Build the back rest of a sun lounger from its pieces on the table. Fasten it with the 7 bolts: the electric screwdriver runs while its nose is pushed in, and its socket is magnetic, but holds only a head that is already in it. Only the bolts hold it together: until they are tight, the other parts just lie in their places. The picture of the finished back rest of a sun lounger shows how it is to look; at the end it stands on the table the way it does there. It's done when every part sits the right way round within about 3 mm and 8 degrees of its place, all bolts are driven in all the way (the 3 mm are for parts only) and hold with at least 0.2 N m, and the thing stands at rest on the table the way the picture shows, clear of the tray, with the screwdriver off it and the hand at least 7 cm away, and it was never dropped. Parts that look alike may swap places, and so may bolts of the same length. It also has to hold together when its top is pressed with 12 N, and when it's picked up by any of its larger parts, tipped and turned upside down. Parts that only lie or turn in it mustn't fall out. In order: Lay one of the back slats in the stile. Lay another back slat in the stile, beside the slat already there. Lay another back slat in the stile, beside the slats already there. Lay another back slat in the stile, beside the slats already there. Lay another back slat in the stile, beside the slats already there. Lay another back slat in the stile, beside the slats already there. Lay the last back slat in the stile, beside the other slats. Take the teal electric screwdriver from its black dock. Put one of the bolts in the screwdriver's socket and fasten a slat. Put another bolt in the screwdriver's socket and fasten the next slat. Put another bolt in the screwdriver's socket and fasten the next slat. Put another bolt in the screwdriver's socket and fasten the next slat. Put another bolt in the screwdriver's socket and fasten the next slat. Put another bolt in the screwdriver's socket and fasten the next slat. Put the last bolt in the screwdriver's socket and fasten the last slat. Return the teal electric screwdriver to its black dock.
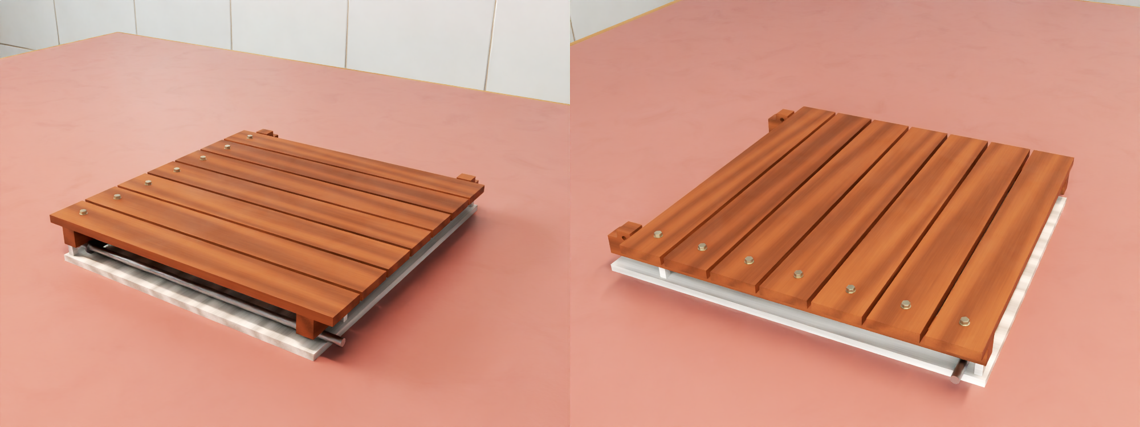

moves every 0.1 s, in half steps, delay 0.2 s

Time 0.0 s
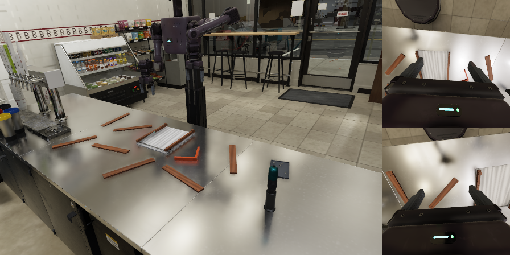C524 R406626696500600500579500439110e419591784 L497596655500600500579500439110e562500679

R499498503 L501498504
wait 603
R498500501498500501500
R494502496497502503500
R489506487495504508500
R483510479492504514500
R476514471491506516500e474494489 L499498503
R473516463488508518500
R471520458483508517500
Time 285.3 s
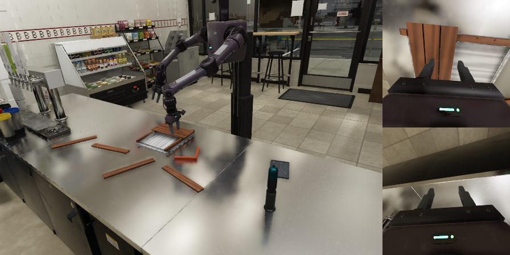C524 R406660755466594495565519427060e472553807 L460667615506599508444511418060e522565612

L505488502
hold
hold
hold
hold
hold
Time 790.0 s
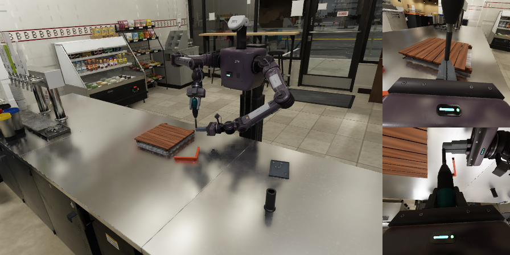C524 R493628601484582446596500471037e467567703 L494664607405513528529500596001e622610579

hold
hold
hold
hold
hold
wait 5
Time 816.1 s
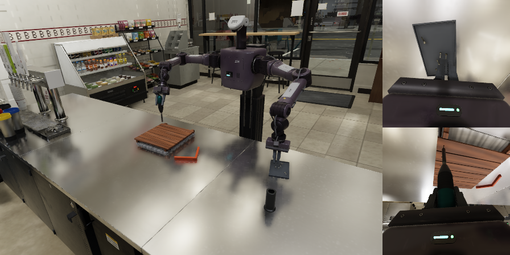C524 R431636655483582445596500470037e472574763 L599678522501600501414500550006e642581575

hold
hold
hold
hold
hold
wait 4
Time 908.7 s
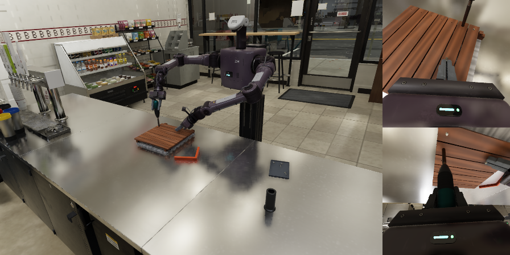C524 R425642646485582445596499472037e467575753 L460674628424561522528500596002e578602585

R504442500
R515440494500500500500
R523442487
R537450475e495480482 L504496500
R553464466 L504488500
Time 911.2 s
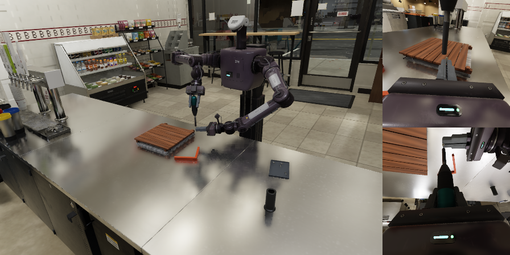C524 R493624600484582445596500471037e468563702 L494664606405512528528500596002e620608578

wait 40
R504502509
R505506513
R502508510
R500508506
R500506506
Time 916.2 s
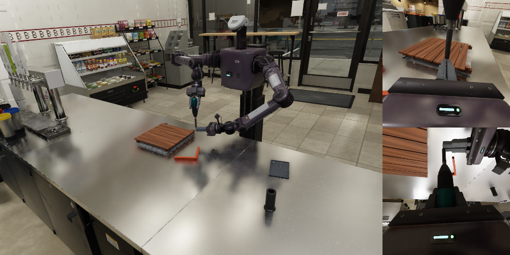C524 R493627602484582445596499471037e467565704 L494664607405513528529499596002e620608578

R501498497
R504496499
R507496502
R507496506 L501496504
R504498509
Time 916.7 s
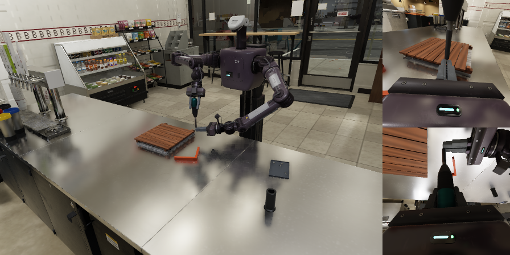C524 R493627601484583446596500471037e468565703 L494664606405512528528499596002e620608578

R499498509
R498498505
R498498501
hold
hold
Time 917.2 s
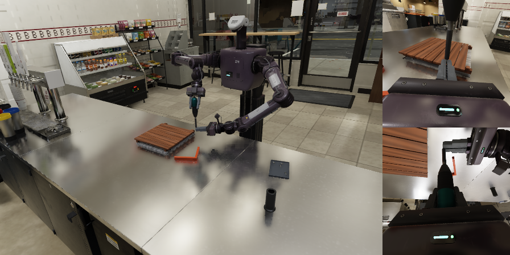C524 R493627602484582445596499471037e467565704 L494664606405513528528500596002e620608577

hold
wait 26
R501500502
R501502504
R503506503 L501496502499500503500
R503508503
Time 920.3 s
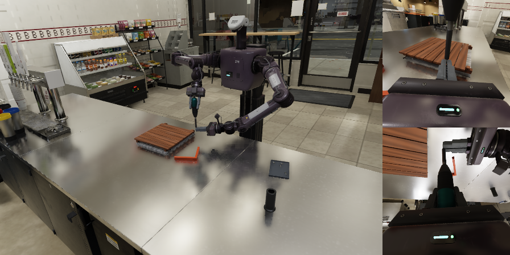C524 R493627601484582445596499471037e468565703 L494664606405513528528499596002e620608577

R503508503
R503508503
R503508503
hold
hold
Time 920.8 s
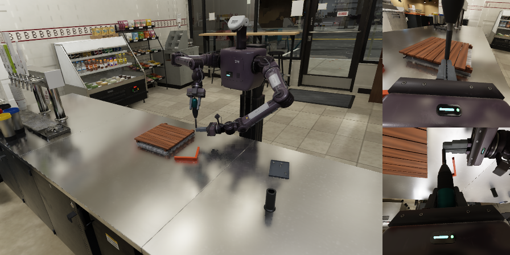C524 R494628601484582445596500471037e468566703 L495664606405513528528500596001e620608578

R501502504
R501500504
R501498502 L501494502501500502500
hold
hold
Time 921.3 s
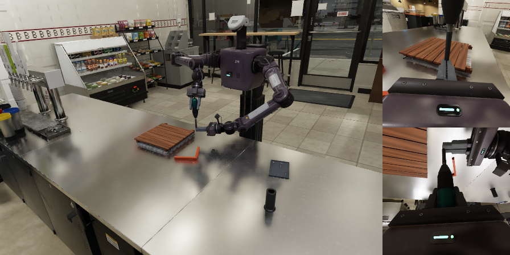C524 R493628601484582445596500471037e468566703 L494664606405512528529500596001e620608578

hold
hold
hold
hold
R501500504
hold
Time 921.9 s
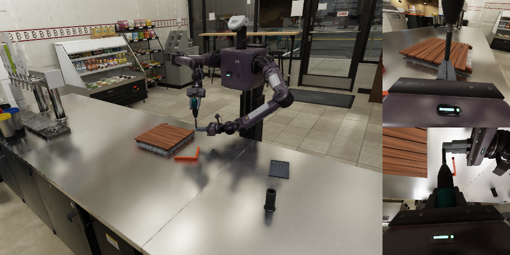C524 R493627601484582445596500471037e468566703 L494664606405512528528500596000e620608578

hold
hold
hold
hold
hold
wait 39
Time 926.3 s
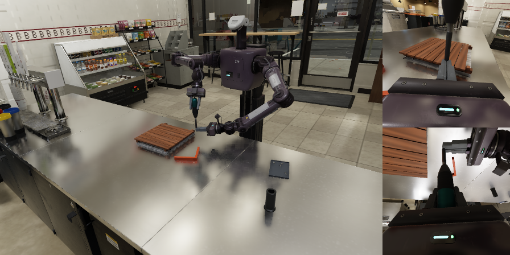C524 R493628601484582445596500471037e468566703 L494664606405512528528500596000e620608578

hold
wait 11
L501498504500500500514
L501498504500500500509
L501496502
hold
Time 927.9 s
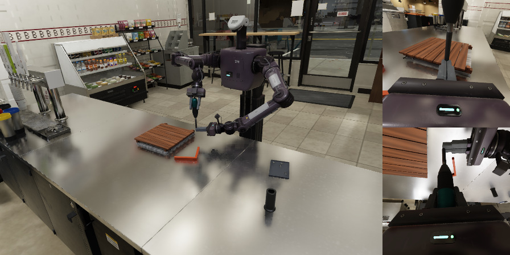C524 R493628601484582446596500471037e468566703 L494664606405513528528500596003e620608578

hold
R503498503
hold
R501496504 L505498502
R501492502 L511496500
R491490505 L521498494506500498500
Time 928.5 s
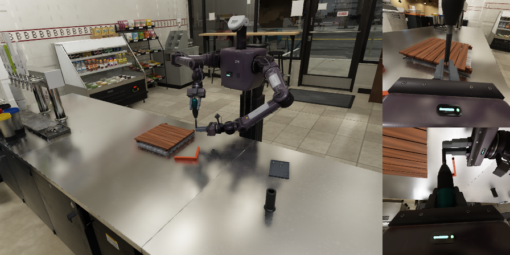C524 R494628601484582445596499471037e468566703 L495664606405512528528500596011e621608577

R481488512 L534500487512498493500
R464490523e491492527 L546502476525494482500
R451492528 L551502472541492473500
R434500534 L556504463555488466500
R422508541 L560510460565482458500
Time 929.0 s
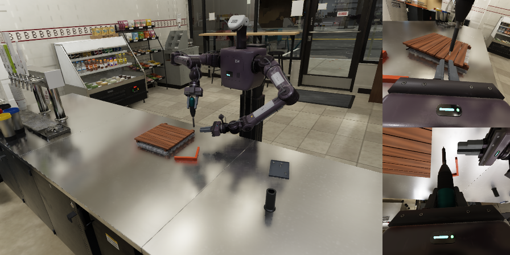C524 R486626605484582445596500471037e466565710 L504664601406519527523477595009e630602577

R417508541 L559508453571476455500
R417506541 L561510453573472455500
R418506543e498506555 L563510452572468453500
R417508545 L561510453570466454500e531466503
R417508545 L563510452566462455500
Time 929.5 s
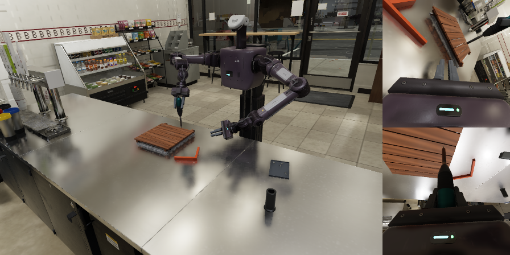C524 R464630616484582445596499471037e463569727 L521667587412541525481422559009e644593578

R416510543 L562510450564456456500
R416512543 L563512452564452456500
R417508541 L562510450562450455500
R419508540 L565508451558446456500
R420508542 L565508451557442459500
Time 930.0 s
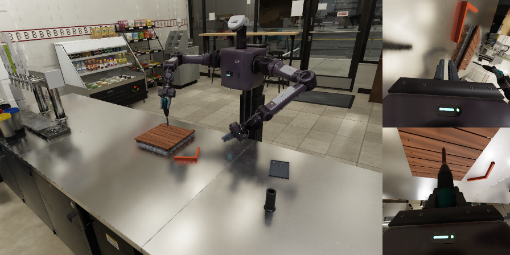C524 R440633627484582445596500471037e464571739 L538670573425562522435425488009e652585581

R427506539e501498508 L563508452553440460500
R439506532499502503500 L563508452549438460500
R456504524 L565510451547434460500
R473504519 L567510452545432461500
R487496510500500500500 L567506451541430463500
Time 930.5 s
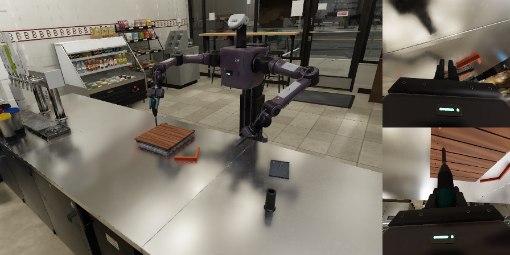C524 R421636637483582445596500471037e465572743 L558673558443580516448480417009e655581582

L567508451537426462500
R503496501 L567508451533424464500
L565506451529422465500
L565506451526420466500
L566508453524420467503
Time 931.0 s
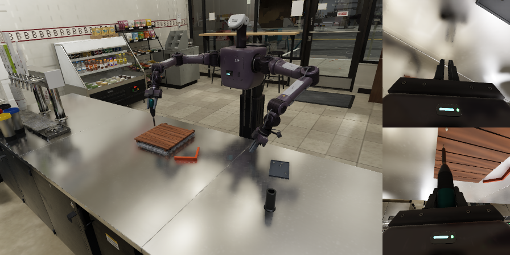C524 R419636638483582445596500471037e465572743 L574675544461592511510516402009e654580581

L567508451520418469503
L567506451514416469503
L566504453510416470503
L564504454506416472497
L559504458503422475500
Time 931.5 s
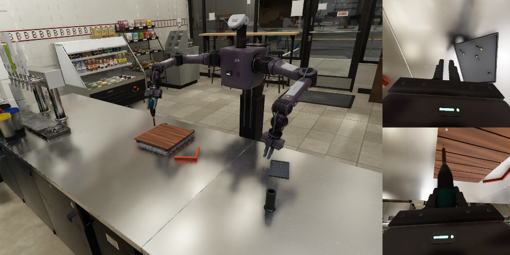C524 R420636638483582445596500471037e465572743 L592677530484599505581516444012e650582579

L552502463501434480500
L539502472499450486500
L526500484498466490500
L514498492498482494500
hold
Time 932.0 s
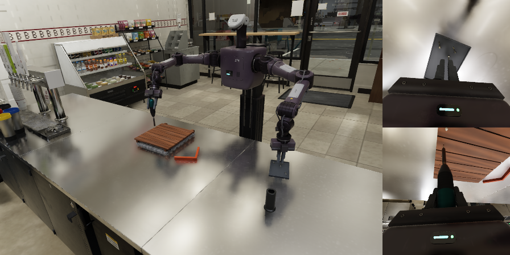C524 R420636637483582445596500471037e465572743 L604678521499600501600501497008e645585577

hold
hold
hold
hold
hold
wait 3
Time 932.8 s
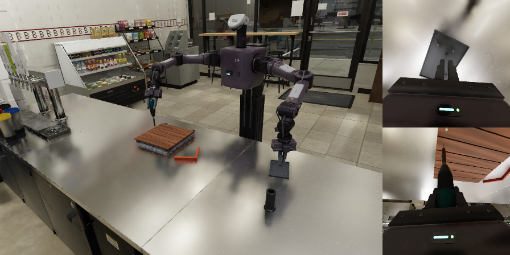C524 R420636638483582445596500471037e465572743 L605678520500600500600500499008e645585577

hold
hold
hold
hold
hold
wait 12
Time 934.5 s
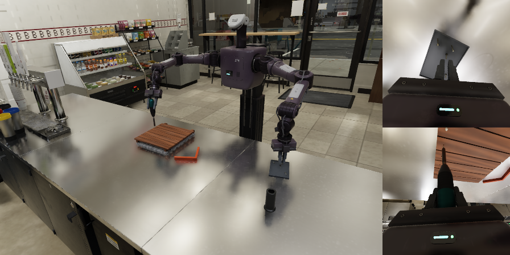C524 R420636638483582445596500471037e465572743 L605678520500600500600500499008e645585577

hold
hold
hold
hold
hold
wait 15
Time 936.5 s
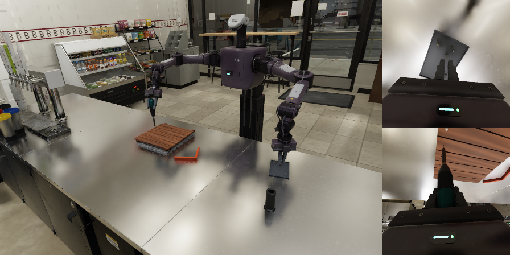C524 R420636638483582445596500471037e465572743 L605678520500600500600500499008e645585577

hold
hold
hold
hold
hold
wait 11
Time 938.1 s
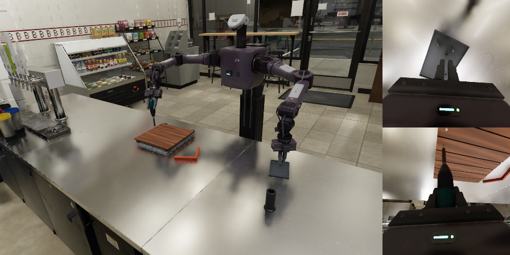C524 R420636638483582445596500471037e465572743 L605678520500600500600500499008e645585577

hold
hold
hold
hold
hold
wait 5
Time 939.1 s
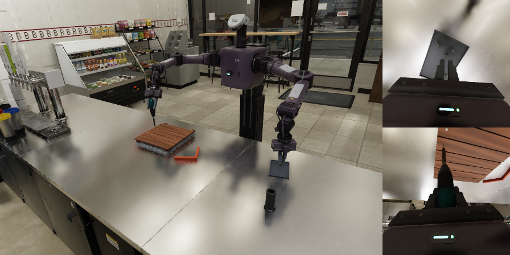C524 R420636638483582445596500471037e465572743 L605678520500600500600500499008e645585577

hold
hold
hold
hold
hold
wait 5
